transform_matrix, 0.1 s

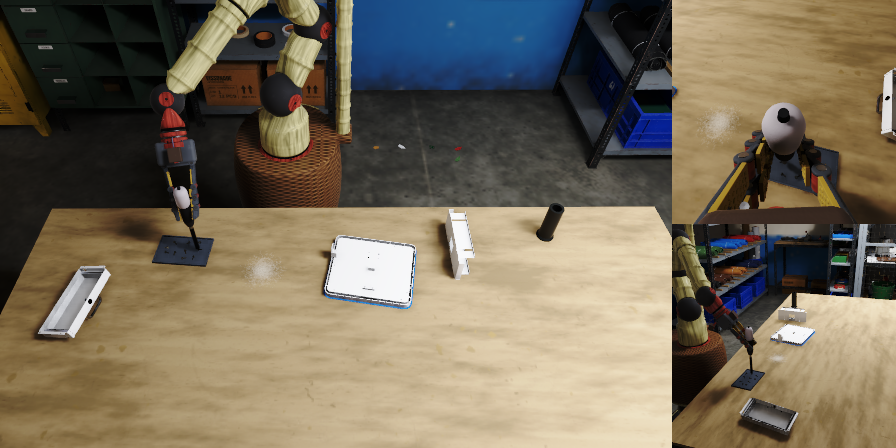R 471 -212 919, 61 12 -78, 21 -98 2, 29. Base. Camera 1373 171 1893, -66 0 -75, 0 100 0
matrix: 0.761 0.209 0.614 0.471 0.173 -0.978 0.118 -0.212 0.625 0.017 -0.780 0.919; gripper: 0.029
base: 0.000 0.000 0.000

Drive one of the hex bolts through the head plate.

matrix: 0.762 0.208 0.613 0.470 0.173 -0.978 0.117 -0.212 0.624 0.017 -0.781 0.917; gripper: 0.000
